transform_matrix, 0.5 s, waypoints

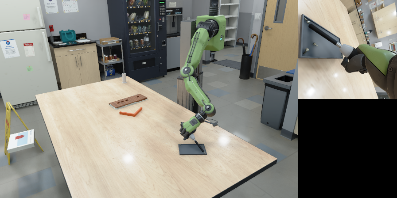R 175 -645 32, -53 -4 -85, -15 -98 14, 0, tips 35 64 102, 20 38 67, 5 37 67, -10 35 60. Base. Camera 724 -1663 778, -56 72 -40, 80 60 -4
matrix: 0.838 -0.149 -0.525 0.175 -0.199 -0.979 -0.040 -0.645 -0.509 0.138 -0.850 0.032; gripper: 0.000; thumb: 0.035 0.064 0.102; index: 0.020 0.038 0.067; middle: 0.005 0.037 0.067; ring: -0.010 0.035 0.060
base: 0.000 0.000 0.000

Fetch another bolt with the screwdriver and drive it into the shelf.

matrix: 0.844 -0.118 -0.524 0.179 -0.168 -0.985 -0.048 -0.651 -0.510 0.129 -0.851 0.035; thumb: 0.035 0.065 0.101; index: 0.020 0.045 0.058; middle: 0.006 0.047 0.060; ring: -0.011 0.045 0.054
